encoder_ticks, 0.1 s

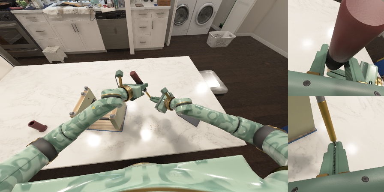R joints 30 43 -59 111 28 -37 21, 477 -98 170, 65 55 -53, 74 -61 28, 2. L joints 36 21 -55 113 29 -59 67, 493 -41 284, 68 -61 -40, -50 -79 36, 29. Torso joints 410. Base. Camera 117 -8 680, 60 -6 -79, -11 -99 0
2387,2542,1373,3306,2366,1626,2283,2,2456,2284,1420,3335,2373,1382,2812,29,410,0,0,2048

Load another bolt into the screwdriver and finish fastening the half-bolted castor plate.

2390,2542,1373,3310,2369,1620,2284,0,2456,2284,1421,3336,2373,1381,2813,0,410,0,0,2048
